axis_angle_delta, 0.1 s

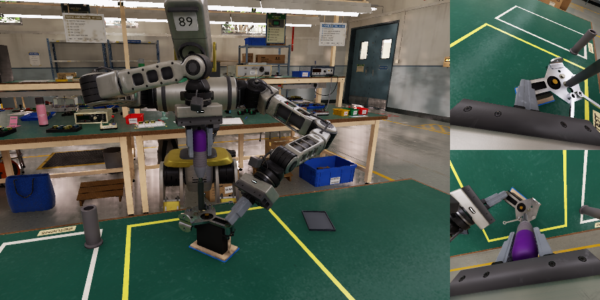R 448 -3 1021, -1 0 -100, 17 -98 0, 36. L 521 69 865, 35 -72 -60, -90 -44 0, 0. Base. Camera 1174 -16 1234, -95 10 -28, 11 99 -1

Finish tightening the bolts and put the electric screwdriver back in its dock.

right position: 0.1 0.0 0.1; rotation: -0.11 0.95 -0.30 0.1; gripper: 2.6
left position: -0.1 0.0 -1.0; rotation: 0.77 0.62 -0.17 1.2
base: 0.0 0.0 0.0
